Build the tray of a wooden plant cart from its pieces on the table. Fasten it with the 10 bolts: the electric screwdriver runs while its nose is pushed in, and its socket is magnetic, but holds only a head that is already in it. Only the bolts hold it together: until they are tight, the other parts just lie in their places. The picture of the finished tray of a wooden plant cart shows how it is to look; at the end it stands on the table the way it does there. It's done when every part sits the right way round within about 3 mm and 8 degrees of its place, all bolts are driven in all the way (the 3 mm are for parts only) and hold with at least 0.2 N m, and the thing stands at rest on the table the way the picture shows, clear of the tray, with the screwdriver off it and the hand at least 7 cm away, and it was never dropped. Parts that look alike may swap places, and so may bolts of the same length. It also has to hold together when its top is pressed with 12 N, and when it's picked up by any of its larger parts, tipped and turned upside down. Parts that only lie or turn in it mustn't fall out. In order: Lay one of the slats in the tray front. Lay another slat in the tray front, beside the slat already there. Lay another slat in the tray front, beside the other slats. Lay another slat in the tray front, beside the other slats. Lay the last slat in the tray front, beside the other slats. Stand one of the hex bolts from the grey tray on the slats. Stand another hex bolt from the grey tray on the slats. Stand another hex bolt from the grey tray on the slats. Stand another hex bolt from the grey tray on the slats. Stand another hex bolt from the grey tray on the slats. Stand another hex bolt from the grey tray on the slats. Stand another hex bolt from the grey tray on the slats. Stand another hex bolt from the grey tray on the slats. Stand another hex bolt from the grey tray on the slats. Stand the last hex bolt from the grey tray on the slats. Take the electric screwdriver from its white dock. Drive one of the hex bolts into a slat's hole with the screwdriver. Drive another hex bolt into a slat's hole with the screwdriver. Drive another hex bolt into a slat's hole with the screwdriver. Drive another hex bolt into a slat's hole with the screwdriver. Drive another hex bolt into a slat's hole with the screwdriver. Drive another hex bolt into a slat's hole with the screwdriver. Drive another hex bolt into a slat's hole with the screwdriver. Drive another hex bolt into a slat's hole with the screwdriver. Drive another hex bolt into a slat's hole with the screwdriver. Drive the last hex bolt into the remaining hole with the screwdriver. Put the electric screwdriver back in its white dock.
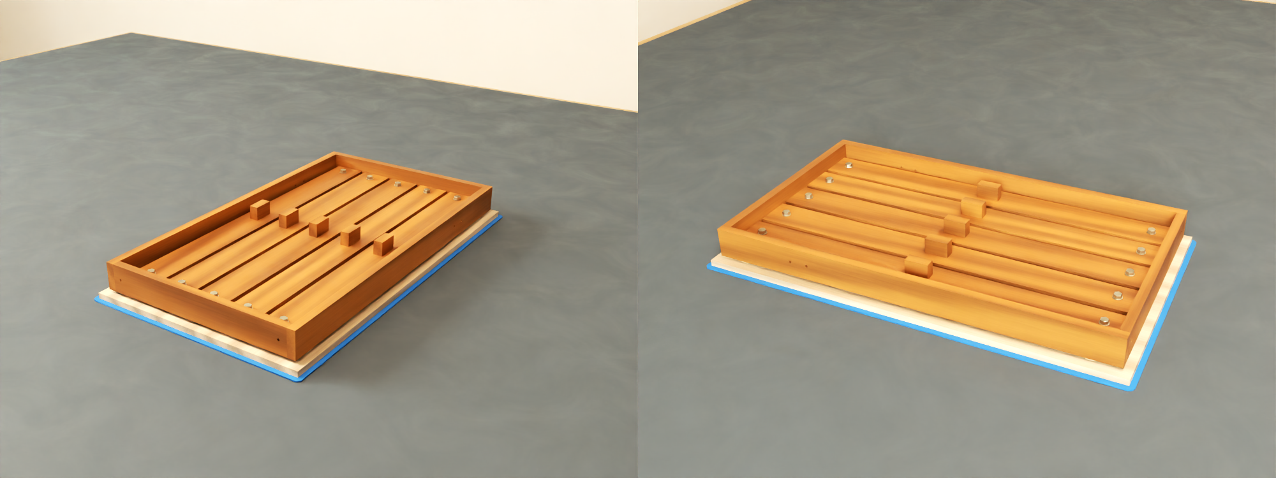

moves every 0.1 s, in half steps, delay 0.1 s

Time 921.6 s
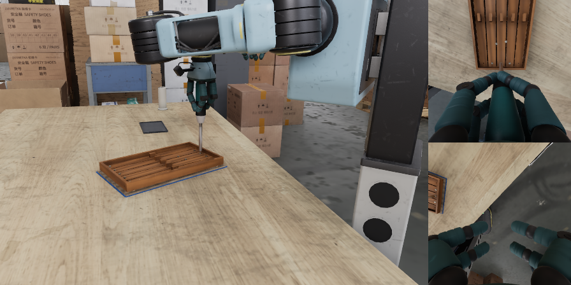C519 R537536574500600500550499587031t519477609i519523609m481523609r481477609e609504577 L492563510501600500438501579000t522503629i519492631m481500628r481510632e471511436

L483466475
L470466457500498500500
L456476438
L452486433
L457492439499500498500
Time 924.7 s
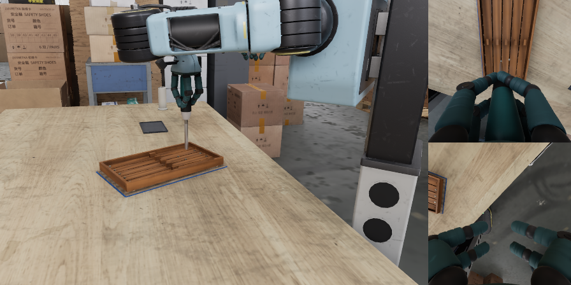C519 R537536574500600500550499587031t519477609i519523609m481523609r481477609e609504577 L482557497502600500438501578000t522503628i519492632m481500628r481510633e466509422

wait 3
L499502496m500512493
L498510494
L496518493502500499500
L498522494i500517492
L499524496
L500520497
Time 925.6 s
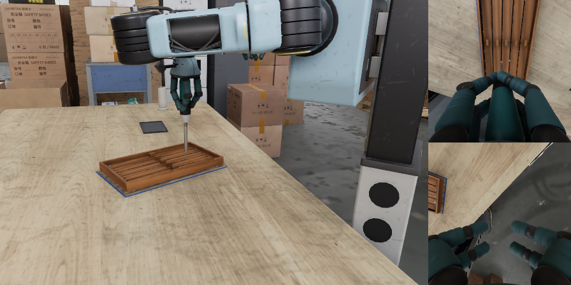C519 R537536574500600500550499587031t519477609i519523609m481523609r481477609e609504577 L481560497502600500438501578000t522503628i519492632m481500628r481510633e466510421

L500516497501500502500
L500512497
L500508497
L500504497
hold
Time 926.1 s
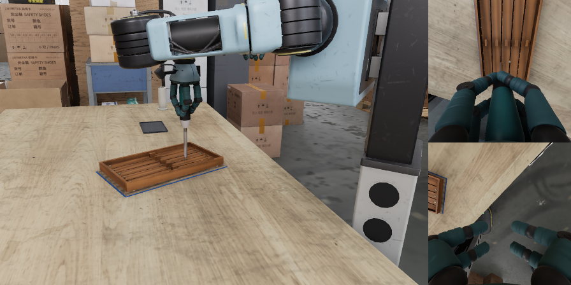C519 R537536574500600500550499587031t519477609i519523609m481523609r481477609e609504577 L481563497502600500438501578000t522503628i519492632m481500628r481510633e466512421

hold
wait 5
L502500499
L503504497
L503506497
L503506497
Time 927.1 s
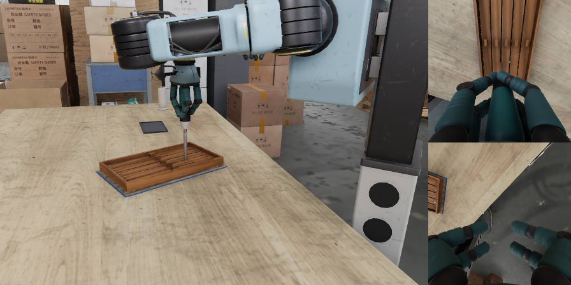C519 R537536574500600500550499587031t519477609i519523609m481523609r481477609e609504577 L481564497502600501438501578000t522503628i519492632m481500628r481510633e466512421

hold
hold
hold
hold
hold
hold
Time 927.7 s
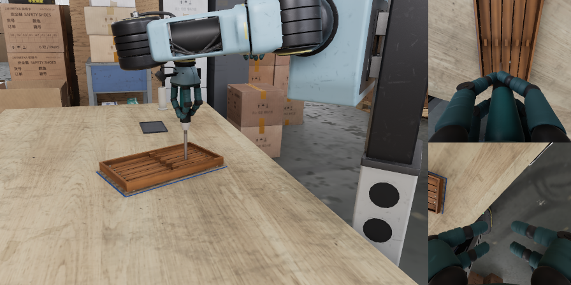C519 R537536574500600500550499587031t519477609i519523609m481523609r481477609e609504577 L481565497502600501438501578000t522503628i519492632m481500628r481510633e466513421

hold
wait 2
L500502497500510500500
L499502496500528500500
L499502496500554500500
L496502495500578500500
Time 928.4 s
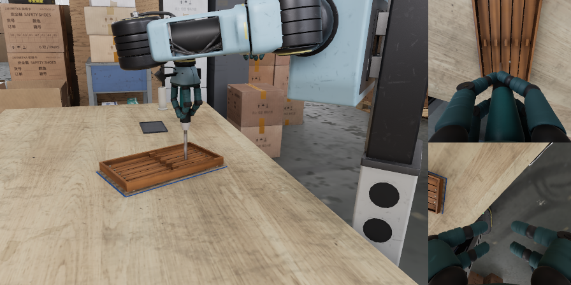C519 R537536574500600500550499587031t519477609i519523609m481523609r481477609e609504577 L481565497502600500441501581000t522503628i519492632m481500628r481510633e466513421

L496502495500596500500
L496502495500608500500
L497502497500610500500
L496502498500604500500
L497502500500588500500
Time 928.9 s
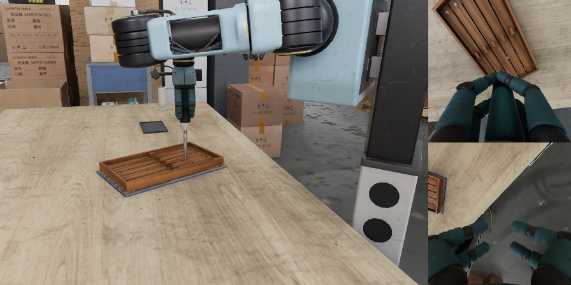C519 R537536574500600500550499587031t519477609i519523609m481523609r481477609e609504577 L481565496502600499497501600000t522503628i519492632m481500628r481510633e466512421

L499502498500566500500
L500502497500530500500
L500502497500490500500
L503502497500446500500
L503502497500412500500
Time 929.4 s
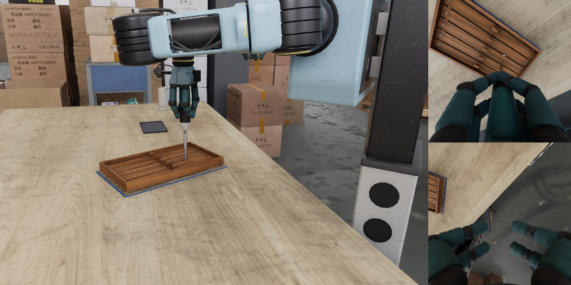C519 R537536574500600500550499587031t519477609i519523609m481523609r481477609e609504577 L481565497502600498534501594000t522503628i519492632m481500628r481510633e466511422

L506502498500388500500
L506500498501376502500m500513492
L507500499501382502500
L504500499500396500500
L504500499500424500500
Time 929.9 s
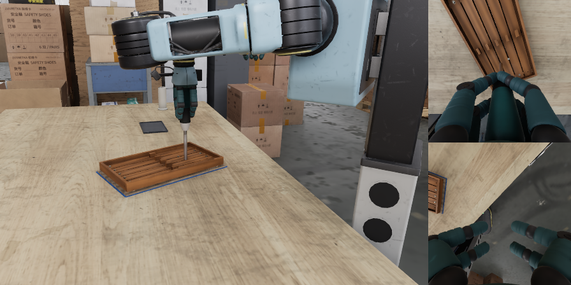C519 R537536574500600500550499587031t519477609i519523609m481523609r481477609e609504577 L481565497502600500467501595000t522503628i519492632m481500628r481510633e466512421

L502500499500454500500
hold
hold
hold
hold
